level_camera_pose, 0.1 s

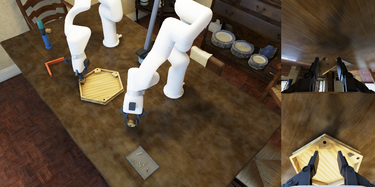R -359 1001 999, -1 100 0, 27 1 96, 47. L -44 1012 658, -8 86 -50, 99 2 -13, 44. Camera 1084, 0 77 64, 100 0 0
R410750500499600500527501596047 L489753415492586450599502487044

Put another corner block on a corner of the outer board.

R404748510500600500537500593051 L483750414495585448599511510034
